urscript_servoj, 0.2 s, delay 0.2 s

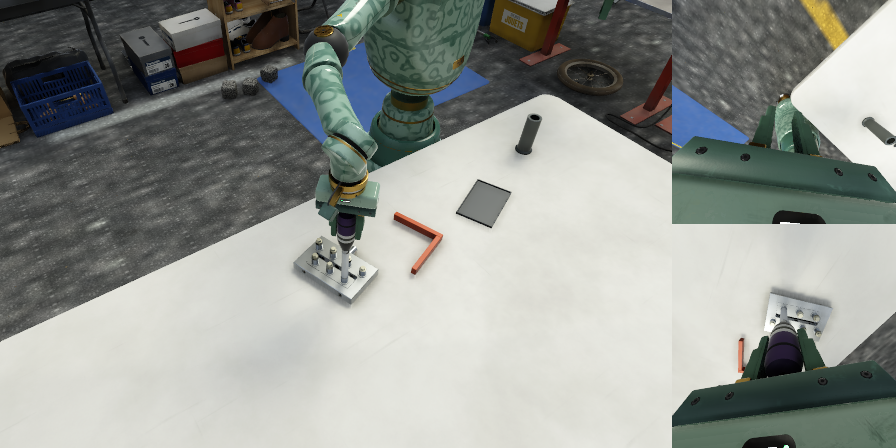R joints 51 81 -42 49 117 -106 59, 348 -732 187, -1 0 -100, -86 -50 1, 37. L joints 60 69 -40 119 139 -139 114, 399 361 267, 0 0 -100, 30 -95 0, 24. Torso joints 328. Base. Camera 758 -1227 911, -45 51 -74, 75 66 0
servoj([0.8818, 1.4102, -0.7247, 0.8619, 2.0406, -1.8519, 1.0337]) # right
rq_move(169) # right
servoj([1.0396, 1.2078, -0.6953, 2.0752, 2.4261, -2.4340, 1.9925]) # left
rq_move(199) # left
set_torso([0.328])
set_base([0.000, 0.000, 0.0000])

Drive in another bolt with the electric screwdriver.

servoj([0.7436, 1.3708, -0.5058, 0.8544, 1.9721, -1.8958, 1.0471]) # right
rq_move(192) # right
servoj([1.0374, 1.2040, -0.6963, 2.0731, 2.4223, -2.4341, 1.9925]) # left
set_torso([0.329])
set_base([0.000, 0.000, 0.0001])
